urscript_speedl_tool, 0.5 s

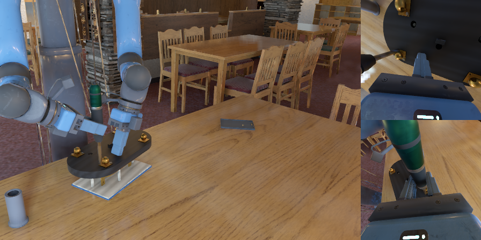R -208 356 795, 68 49 54, 62 0 -78, 30. L -171 458 857, -25 93 -26, 44 35 83, 0. Base. Camera 573, 1 38 92, 100 -3 0

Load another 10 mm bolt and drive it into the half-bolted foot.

speedl(in_tool([0.000, 0.000, 0.000, 0.00, 0.00, 0.00]), a=5) # right
rq_move(255) # right
speedl(in_tool([0.000, 0.000, 0.000, 0.00, 0.00, 0.00]), a=5) # left
rq_move(255) # left
set_base([0.000, 0.000, 0.000])
